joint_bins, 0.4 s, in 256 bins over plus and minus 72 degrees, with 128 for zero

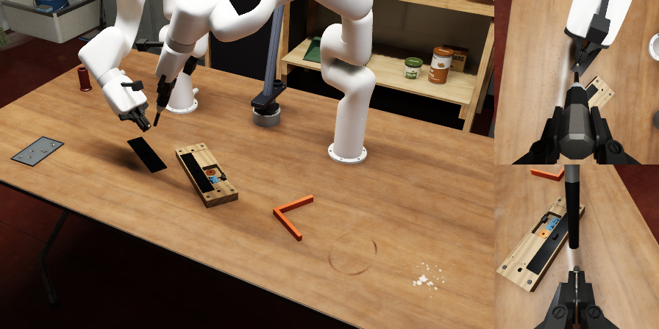R joints 1 -9 -3 146 64 57 -126, 446 -190 174, 13 75 -64, 98 -17 -1, 2. L joints 22 8 15 94 22 68 -50, 465 -70 342, -8 -41 -91, -98 -13 14, 30. Camera 1548 773 1049, -71 -39 -58, -48 88 0

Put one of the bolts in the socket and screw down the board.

130 129 130 129 131 126 128 0 128 128 128 128 128 128 128 0
